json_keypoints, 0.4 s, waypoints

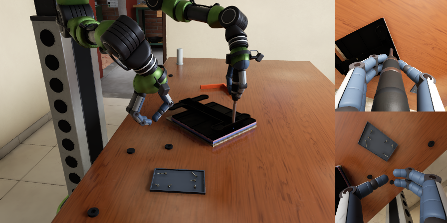R 372 -392 172, -2 -5 -100, -65 -76 5, 9, tips 0 -14 130, 12 13 131, -12 13 131. L 576 -99 166, 1 1 -100, 42 -91 -1, 20, tips 0 20 145, 12 -16 146, -12 -17 146. Base. Camera 600 -1011 511, -25 87 -42, 96 27 -2
{"right": {"points": [374.6, -386.9, 291.4, 381.4, -381.2, 170.8, 362.4, -403.5, 172.3], "thumb": [0.0, -13.9, 129.7], "index": [11.5, 12.5, 130.7], "middle": [-11.5, 12.6, 130.7]}, "left": {"points": [575.1, -100.9, 286.0, 584.4, -117.7, 165.8, 567.5, -81.3, 166.1], "thumb": [0.0, 20.5, 144.6], "index": [11.5, -16.5, 145.8], "middle": [-11.5, -17.0, 145.8]}, "base": [0.0, 0.0, 0.000]}

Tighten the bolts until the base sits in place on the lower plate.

{"right": {"points": [374.6, -386.7, 291.4, 381.4, -381.2, 170.8, 362.3, -403.6, 172.3], "thumb": [0.0, -13.3, 129.6], "index": [11.5, 12.1, 130.6], "middle": [-11.5, 12.1, 130.6]}, "left": {"points": [574.5, -100.1, 280.1, 580.7, -110.1, 160.0, 570.1, -87.3, 160.2], "thumb": [0.0, -11.8, 127.4], "index": [11.5, 6.9, 135.7], "middle": [-11.5, 7.2, 134.1]}, "base": [0.0, -0.1, 0.000]}
